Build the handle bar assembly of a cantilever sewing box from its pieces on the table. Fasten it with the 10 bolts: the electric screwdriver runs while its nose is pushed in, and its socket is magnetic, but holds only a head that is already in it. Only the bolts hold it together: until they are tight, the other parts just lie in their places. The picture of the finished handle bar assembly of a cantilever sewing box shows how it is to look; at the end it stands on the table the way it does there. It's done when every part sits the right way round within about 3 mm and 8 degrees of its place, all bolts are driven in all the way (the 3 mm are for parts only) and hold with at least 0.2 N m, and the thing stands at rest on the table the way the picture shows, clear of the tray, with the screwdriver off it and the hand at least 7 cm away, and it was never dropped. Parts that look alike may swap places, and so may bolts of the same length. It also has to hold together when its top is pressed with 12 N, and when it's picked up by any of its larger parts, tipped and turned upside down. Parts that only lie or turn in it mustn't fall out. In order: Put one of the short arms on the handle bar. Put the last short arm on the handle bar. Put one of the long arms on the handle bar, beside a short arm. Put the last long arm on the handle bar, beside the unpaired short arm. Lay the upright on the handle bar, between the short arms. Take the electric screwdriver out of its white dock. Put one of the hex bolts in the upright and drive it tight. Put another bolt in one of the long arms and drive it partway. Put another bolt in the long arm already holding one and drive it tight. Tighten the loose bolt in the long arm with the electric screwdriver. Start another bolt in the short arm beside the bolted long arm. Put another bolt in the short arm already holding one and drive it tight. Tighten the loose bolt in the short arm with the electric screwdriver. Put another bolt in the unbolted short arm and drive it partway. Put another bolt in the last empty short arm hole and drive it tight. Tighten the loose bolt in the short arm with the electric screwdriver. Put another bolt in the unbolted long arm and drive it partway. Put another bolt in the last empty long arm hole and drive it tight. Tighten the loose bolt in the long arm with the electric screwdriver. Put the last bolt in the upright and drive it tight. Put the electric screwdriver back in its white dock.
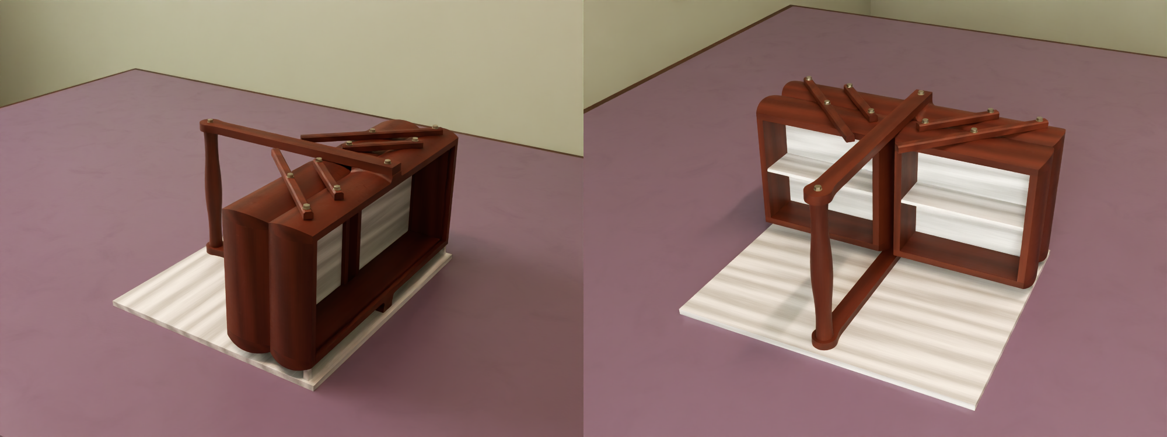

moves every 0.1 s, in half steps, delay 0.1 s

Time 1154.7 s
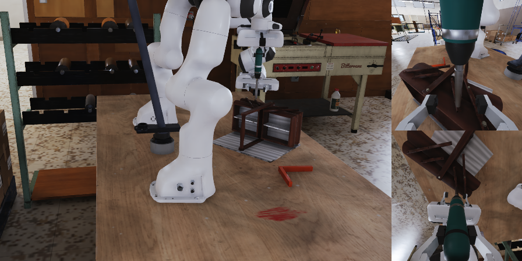C520 R573577703501600500400501504030e526512593 L574615705487514402401500513056e505515753

R500512500
hold
hold
R500510498
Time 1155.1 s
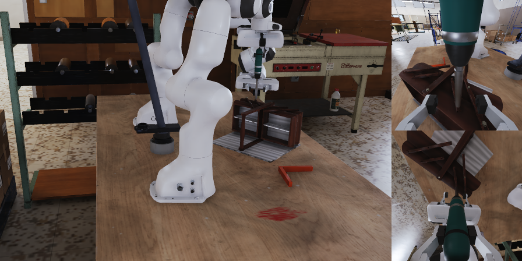C520 R573577703501600500400501504030e526512593 L574615705487514402401500513056e505515753

hold
hold
hold
hold
